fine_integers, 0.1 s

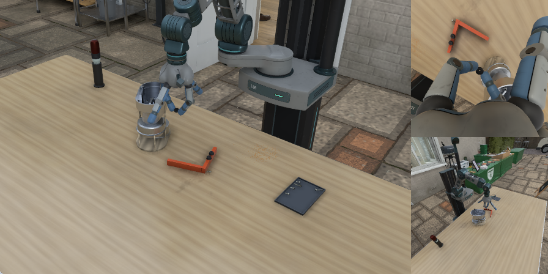R 573 -64 186, 1 0 -100, 2 -100 0, 15, tips 0 -17 158, 121 0 141, 0 17 157, -122 0 140. Base. Camera 1530 742 888, -68 -49 -54, -60 80 3
57271,-6351,18598,-31379,-313,-141,1472,0,-1679,15762,12128,0,14068,0,1693,15733,-12154,0,14045,0,0,0

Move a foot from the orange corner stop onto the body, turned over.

57350,-10750,21172,-31409,779,-10,1131,0,-1543,15692,12126,0,14079,0,1536,15675,-12159,0,14055,0,1,0
